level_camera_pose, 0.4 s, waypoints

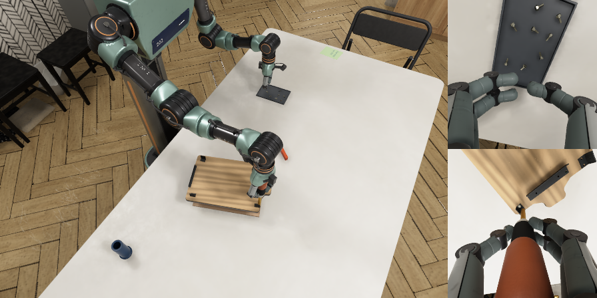R 74 887 426, -1 100 -4, 72 3 70, 18, tips 0 -18 145, 12 16 146, -12 18 146. L 154 1037 1067, 0 100 0, -25 0 -97, 11, tips 0 14 130, 12 -13 131, -12 -13 131. Base. Camera 1088, -4 83 56, 100 5 0
R519722356499600496572503570018t500500500i500500500m500500500 L539759517500600500475500403011t500500500i500500500m500500500 B500500500

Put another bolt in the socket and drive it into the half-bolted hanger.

R518722356499600497572503570004t500533481i500475488m500474488
